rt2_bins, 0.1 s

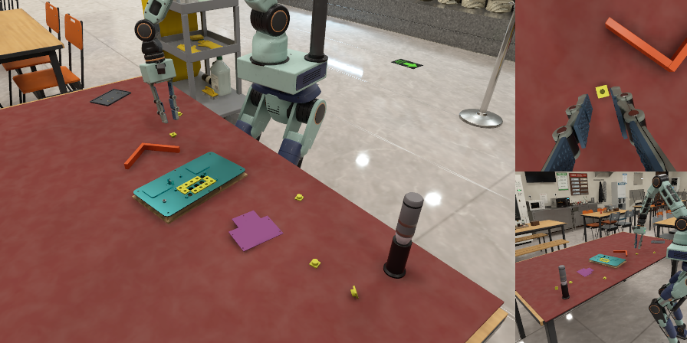R 432 -119 81, 4 22 -97, 98 -19 -1, 29. Base. Camera 1172 901 671, -63 -53 -56, -64 77 -1

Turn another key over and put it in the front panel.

0 128 130 127 116 131 128 201 128 128 128
